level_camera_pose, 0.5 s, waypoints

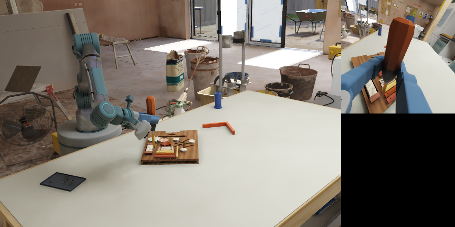R -89 524 1405, 71 34 62, 65 0 -76, 33. Base. Camera 713, -2 34 94, 100 5 0
R478631601571534562565500424033 B500500500

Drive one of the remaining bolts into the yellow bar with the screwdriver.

R433631583587535534537500407020
